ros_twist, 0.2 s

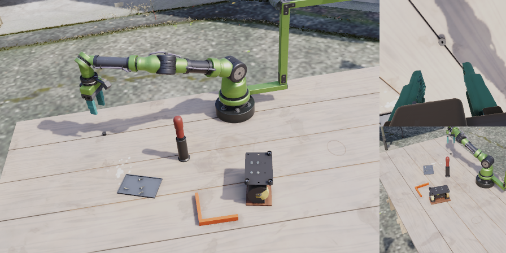R 26 -568 152, 0 -1 -100, -89 45 0, 52. Camera 1516 -245 1210, -77 2 -64, 11 99 -11

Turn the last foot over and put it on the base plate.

twist: {linear: {x: -0.026, y: -0.010, z: -0.176}, angular: {x: 0.08, y: 0.00, z: -0.12}}
gripper: {position: 0.052}
